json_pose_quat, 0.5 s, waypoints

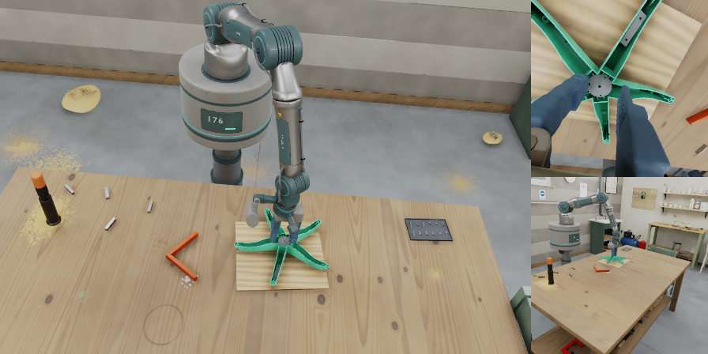R 531 222 71, 2 -13 -99, 13 -98 13, 48. Base. Camera 1497 188 1283, -71 -1 -70, -7 100 6
{"arm": {"position": [0.531, 0.222, 0.071], "rotation": [0.064, 0.996, 0.067, 0.004], "gripper": 0.048}, "base": [0.000, 0.000, 0.000]}

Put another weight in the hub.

{"arm": {"position": [0.530, 0.220, 0.072], "rotation": [0.065, 0.996, 0.067, 0.004]}}
